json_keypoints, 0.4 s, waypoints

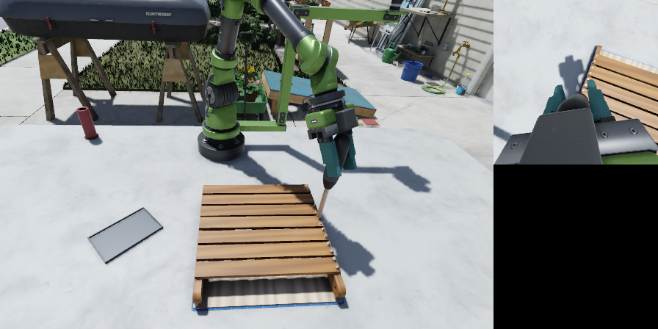R 411 251 224, 46 27 -84, 50 -86 0, 38. Camera 838 10 551, -80 8 -60, 7 100 5
{"arm": {"points": [355.7, 219.4, 325.7, 396.8, 276.6, 224.3, 425.9, 226.4, 224.4]}}

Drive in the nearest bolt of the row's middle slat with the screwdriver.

{"arm": {"points": [356.5, 218.7, 313.4, 406.9, 259.3, 211.8, 417.0, 241.9, 211.8]}}
